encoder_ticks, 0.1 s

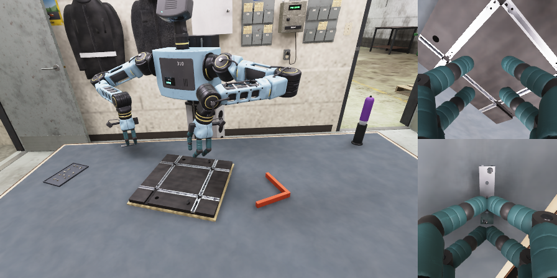R joints 54 60 -80 134 -117 87 20, 319 -177 43, 0 0 -100, -60 -80 0, 0, tips 19 -7 129, 19 6 129, -19 4 130, -19 -6 130. L joints 41 82 -46 126 95 -79 -81, 370 263 135, -1 -28 -96, 52 82 -25, 26, tips 19 21 131, 19 -21 131, -19 -21 131, -19 21 131. Torso joints 654. Base. Camera 949 681 548, -75 -47 -46, -51 86 -5
2666,2730,1140,3573,712,3039,2274,0,19,-7,129,19,6,129,-19,4,130,-19,-6,130,2517,2983,1525,3482,3131,1147,1123,26,19,21,131,19,-21,131,-19,-21,131,-19,21,131,654,0,0,2048

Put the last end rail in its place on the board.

2690,2698,1152,3569,739,3070,2258,0,19,2,125,19,-9,120,-19,-16,118,-19,14,119,2490,2963,1525,3441,3210,1234,1119,26,19,20,131,19,-21,131,-19,-21,131,-19,22,131,654,0,0,2048
